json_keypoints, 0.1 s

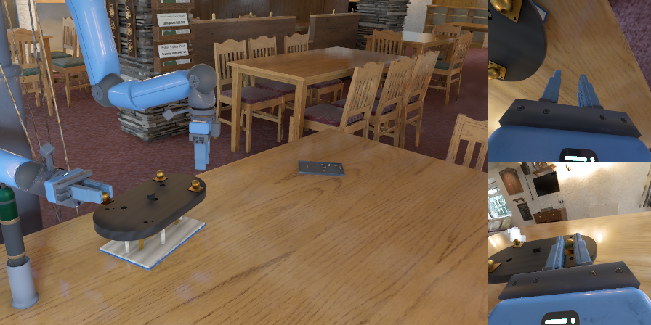R 486 31 138, 95 31 7, 31 -95 1, 20. L 444 340 118, 1 -1 -100, -64 77 -1, 34. Base. Camera 1306 -345 573, -66 65 -38, 69 72 3
{"right": {"points": [372.5, -6.0, 129.7, 480.1, 50.2, 138.0, 492.5, 12.3, 138.3]}, "left": {"points": [443.0, 341.0, 237.8, 426.6, 360.7, 117.5, 461.2, 319.2, 118.1]}, "base": [0.0, 0.0, 0.000]}

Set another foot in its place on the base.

{"right": {"points": [374.0, -5.7, 124.5, 484.2, 42.3, 133.0, 490.6, 23.2, 133.2]}, "base": [0.0, -0.1, 0.000]}
